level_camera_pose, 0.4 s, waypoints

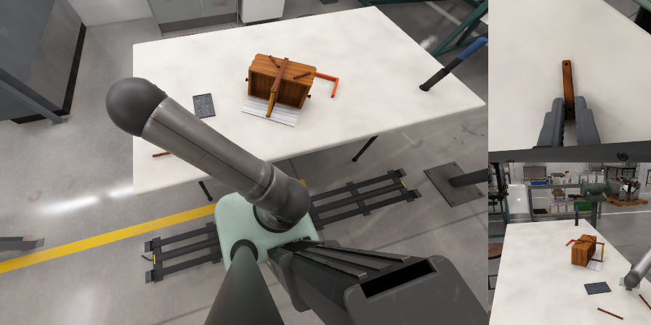R -174 612 388, 72 67 -20, -26 -1 -97, 11. Base. Camera 629, 0 91 40, 100 0 0
R456653347572567480474499403011 B500500500

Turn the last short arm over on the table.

R457652347569570481474499403010
